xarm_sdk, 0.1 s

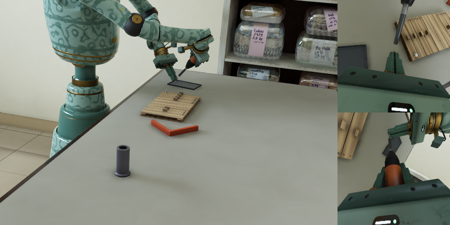R 513 67 175, -27 71 -65, -62 39 68, 37. L 409 115 68, 60 -36 -72, -52 -86 0, 2. Base. Camera 902 -1881 643, -23 91 -34, 96 27 6
right.set_servo_cartesian([512.8, 67.5, 175.3, 133.8, 19.8, -141.3])
right.set_gripper_position(286)
left.set_servo_cartesian([408.8, 114.7, 68.0, -179.7, -44.0, -31.2])
left.set_gripper_position(16)
base.move(0.0, 0.0, 0.0)

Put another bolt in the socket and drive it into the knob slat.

right.set_servo_cartesian([512.7, 66.9, 176.0, 133.8, 19.7, -141.3])
right.set_gripper_position(1)
left.set_servo_cartesian([408.8, 114.6, 68.0, -179.7, -43.9, -31.2])
left.set_gripper_position(33)
